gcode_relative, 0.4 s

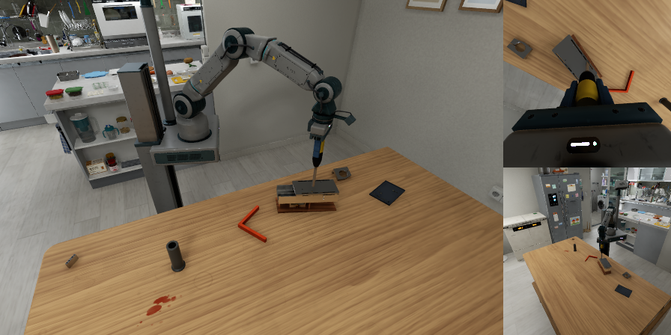R 546 -370 302, 1 0 -100, -55 -83 0, 34. Base. Camera 246 -1139 811, 6 81 -59, 100 -9 -2

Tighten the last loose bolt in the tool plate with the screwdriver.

G91 G1 X-0.4 Y1.1 Z-20.0 A0.0 B0.0 C0.0 S24.4
